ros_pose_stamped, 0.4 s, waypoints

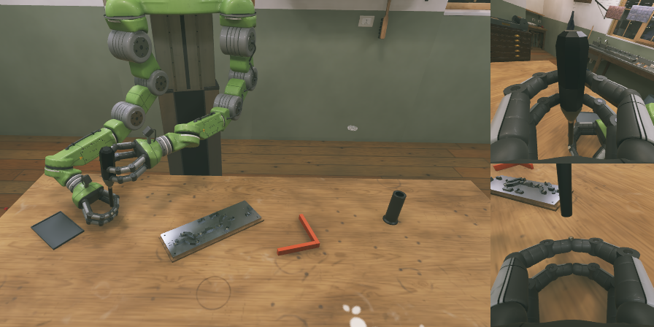R 502 -303 37, 63 62 -47, 70 -71 -1, 0, tips 18 -6 130, 18 5 130, -18 6 131, -18 -6 131. L 535 -262 245, 48 -87 -5, -84 -48 24, 26, tips 19 20 146, 18 -22 146, -18 -22 145, -18 21 145. Base. Camera 1292 -64 717, -81 20 -55, 23 97 1
right_pose: {position: {x: 0.5019, y: -0.3031, z: 0.0372}, orientation: {x: -0.793, y: -0.324, z: -0.476, w: 0.198}}
right_gripper: {position: 0.0000}
right_thumb: {thumb_x: 0.0182, thumb_y: -0.0060, thumb_z: 0.1301}
right_index: {index_x: 0.0184, index_y: 0.0053, index_z: 0.1303}
right_middle: {middle_x: -0.0184, middle_y: 0.0059, middle_z: 0.1305}
right_ring: {ring_x: -0.0184, ring_y: -0.0057, ring_z: 0.1307}
left_pose: {position: {x: 0.5353, y: -0.2620, z: 0.2446}, orientation: {x: 0.663, y: -0.289, z: 0.547, w: 0.421}}
left_gripper: {position: 0.0264}
left_thumb: {thumb_x: 0.0187, thumb_y: 0.0204, thumb_z: 0.1457}
left_index: {index_x: 0.0184, index_y: -0.0219, index_z: 0.1458}
left_middle: {middle_x: -0.0184, middle_y: -0.0217, middle_z: 0.1455}
left_ring: {ring_x: -0.0184, ring_y: 0.0208, ring_z: 0.1455}
base: {forward: 0.0000, left: 0.0000, turn_left: 0.000}

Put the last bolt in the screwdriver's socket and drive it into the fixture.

right_pose: {position: {x: 0.5035, y: -0.3007, z: 0.0429}, orientation: {x: -0.743, y: -0.303, z: -0.552, w: 0.226}}
right_thumb: {thumb_x: 0.0182, thumb_y: -0.0037, thumb_z: 0.1288}
right_index: {index_x: 0.0184, index_y: 0.0005, index_z: 0.1274}
right_middle: {middle_x: -0.0184, middle_y: 0.0008, middle_z: 0.1280}
right_ring: {ring_x: -0.0184, ring_y: -0.0007, ring_z: 0.1282}
left_pose: {position: {x: 0.5339, y: -0.2659, z: 0.2361}, orientation: {x: 0.663, y: -0.290, z: 0.547, w: 0.421}}
left_gripper: {position: 0.0118}
left_thumb: {thumb_x: 0.0185, thumb_y: -0.0102, thumb_z: 0.1299}
left_index: {index_x: 0.0184, index_y: 0.0211, index_z: 0.1209}
left_middle: {middle_x: -0.0184, middle_y: 0.0202, middle_z: 0.1215}
left_ring: {ring_x: -0.0174, ring_y: -0.0210, ring_z: 0.1196}
